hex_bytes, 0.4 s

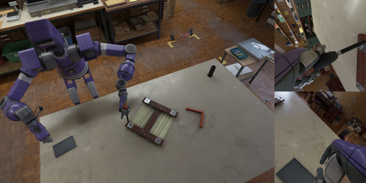R -598 946 383, -1 100 0, 67 1 -74, 4, tips 17 33 107, 18 61 108, 7 44 74, -10 40 66. L -82 926 520, 74 36 -57, 64 -9 77, 0, tips 65 -96 79, 21 -29 72, 5 -26 64, -11 -25 57. Base. Camera 1119, -4 79 61, 100 5 0

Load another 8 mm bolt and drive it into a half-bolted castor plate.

800800800800800800F2C80080080080080080080080080080080080082280D8C2800800800FFF800800800800800800800800800800800800800800800
